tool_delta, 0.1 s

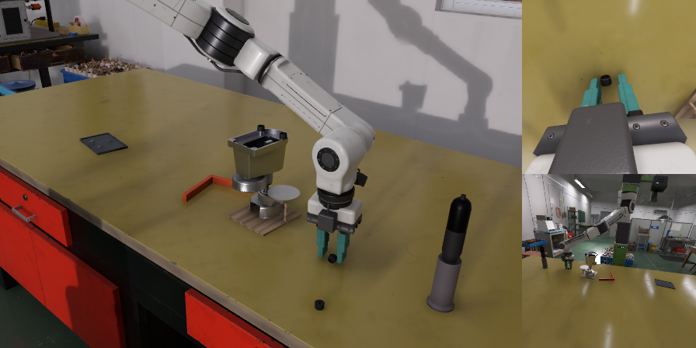R 153 567 840, 4 100 6, -87 0 49, 30. Base. Camera 1346, 1 43 90, 100 -2 0

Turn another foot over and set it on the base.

R501500498500481500500 B500500500
